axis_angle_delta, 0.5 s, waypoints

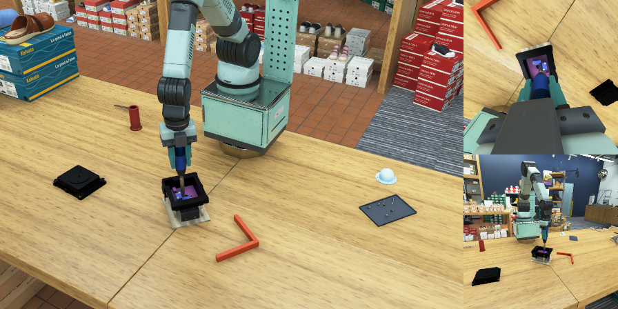R 438 17 201, 0 0 -100, 70 -71 0, 33. Camera 1320 670 973, -72 -40 -57, -48 88 0

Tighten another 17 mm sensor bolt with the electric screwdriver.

position: 0.0 0.2 0.0; rotation: -0.81 -0.54 0.23 0.2; gripper: 0.1
